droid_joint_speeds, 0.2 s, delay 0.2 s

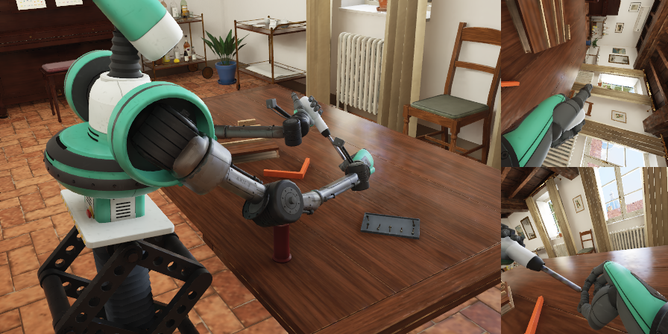R joints 51 8 -32 49 99 -32 -20, 694 19 82, 9 86 -50, 96 6 28, 0, tips 18 41 105, 19 53 107, 7 45 63, -10 43 56, -22 42 51. L joints 58 15 -61 77 134 85 43, 691 155 271, 85 11 51, -20 -82 53, 0, tips 69 -94 79, 21 -36 79, 5 -30 68, -11 -28 64, -27 -33 69. Torso joints 232. Base. Camera -230 -1033 706, 44 79 -41, 86 -50 -4

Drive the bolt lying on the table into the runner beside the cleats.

[0.17, -0.03, -0.05, -0.22, 0.00, -0.23, 0.06, 1.00, 0.002, -0.006, 0.005, 0.001, 0.005, 0.003, 0.000, 0.000, 0.000, 0.000, 0.000, 0.000, 0.000, 0.000, 0.000, -0.04, 0.23, -0.16, 0.07, -0.41, -0.37, 0.52, 1.00, 0.000, 0.000, 0.000, 0.000, 0.000, 0.000, 0.000, 0.000, 0.000, 0.000, 0.000, 0.000, 0.000, 0.000, 0.000, 0.000, 0.000, 0.000, 0.00]
